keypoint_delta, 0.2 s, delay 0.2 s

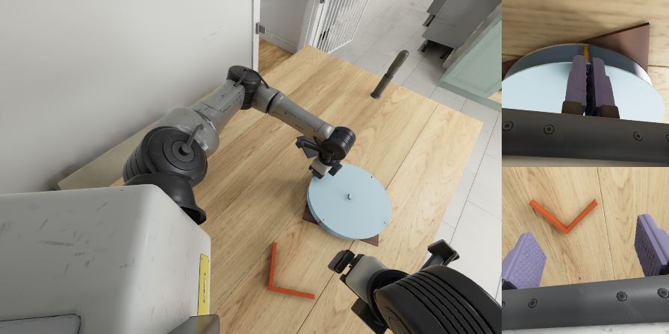R 199 401 -12, 13 98 12, 70 0 -71, 94. L 243 609 325, -1 100 0, 74 0 67, 4. Base. Camera 675, 0 87 50, 100 0 0

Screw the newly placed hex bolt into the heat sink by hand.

R500500500 L498501500503500480500500519 B500500500
